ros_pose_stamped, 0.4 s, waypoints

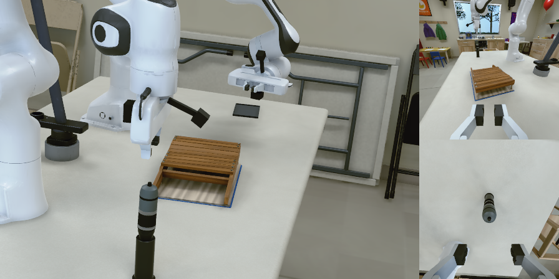R 456 -553 299, 0 0 -100, 11 -99 0, 60. L 488 343 194, -20 -98 -7, -98 20 0, 14. Camera 830 -1692 751, -21 92 -34, 97 25 8
right_pose: {position: {x: 0.4563, y: -0.5528, z: 0.2994}, orientation: {x: -0.998, y: -0.057, z: -0.001, w: 0.002}}
right_gripper: {position: 0.0595}
left_pose: {position: {x: 0.4878, y: 0.3428, z: 0.1939}, orientation: {x: 0.462, y: -0.566, z: 0.430, w: 0.531}}
left_gripper: {position: 0.0137}

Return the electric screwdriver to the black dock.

finished: true
